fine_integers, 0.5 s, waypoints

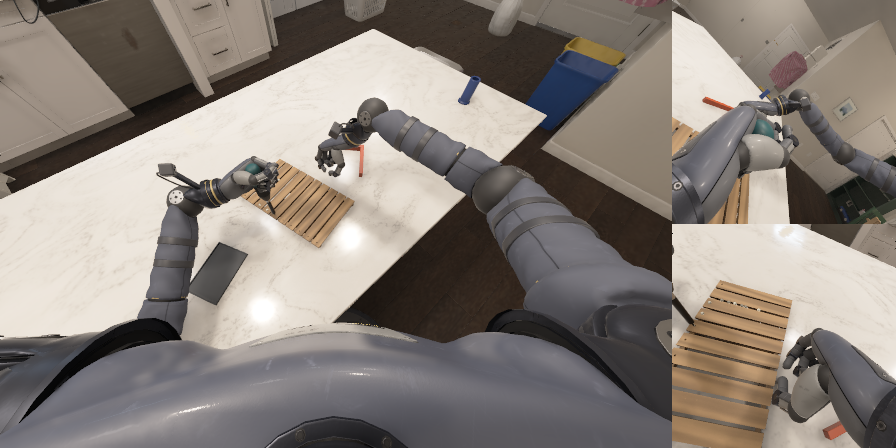R 565 13 65, -37 14 -92, 70 69 -18, 4, tips 18 33 107, 18 61 108, 6 44 74, -10 41 66, -21 39 60. L 434 113 204, -34 -94 4, -94 34 -8, 0, tips 36 -65 102, 20 -37 70, 6 -35 69, -9 -30 65, -22 -29 63. Base. Camera 115 -1 598, 46 -1 -89, -2 -100 0
56519,1270,6529,-10923,-25052,285,402,1764,3311,10661,1798,6067,10792,650,4360,7432,-974,4055,6622,-2101,3883,5984,43443,11344,20401,8774,-13646,10282,0,3595,-6531,10194,1979,-3697,6961,553,-3535,6915,-898,-3038,6503,-2151,-2942,6332,0,0,0

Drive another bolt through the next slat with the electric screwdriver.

56498,1263,6544,-10924,-25055,283,375,1765,3329,10690,1850,6029,10808,649,4359,7441,-972,4055,6632,-2093,3881,6007,43372,11133,19811,8811,-13709,10249,0,3429,-7116,9894,2104,-4587,5554,538,-4444,5624,-996,-4034,5028,-2222,-4044,4674,-1,1,-1
